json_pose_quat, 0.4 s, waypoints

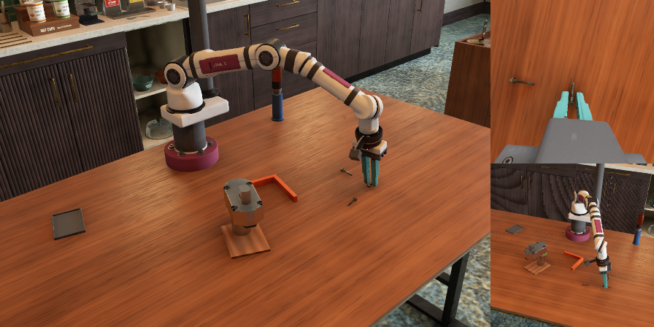R 490 281 20, -4 21 -98, 99 17 -1, 13. Camera 1208 -676 737, -70 52 -49, 61 79 -5
{"arm": {"position": [0.490, 0.281, 0.020], "rotation": [0.085, -0.642, -0.759, -0.067], "gripper": 0.013}}

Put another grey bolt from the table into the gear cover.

{"arm": {"position": [0.491, 0.282, 0.015], "rotation": [0.084, -0.643, -0.759, -0.068]}}
